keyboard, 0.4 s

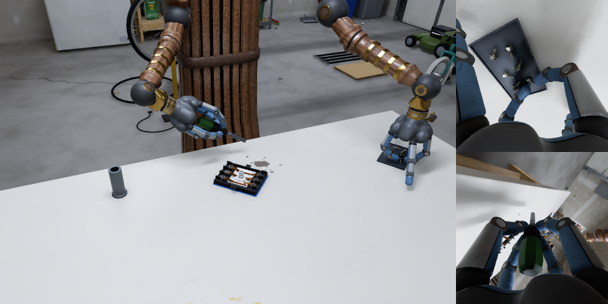R -30 636 1099, 83 54 15, 55 -82 -13, 27, tips 0 -24 178, 24 -1 178, 0 23 178, -22 -1 179. L 622 733 1049, 0 100 1, 97 1 -24, 15, tips 0 17 162, 146 0 157, 0 -17 163, -146 0 157. Base. Camera 745, 0 56 83, 100 -1 0

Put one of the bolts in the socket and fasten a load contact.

R> x15 thumb 0 0 -1 L> d1 f7 w1
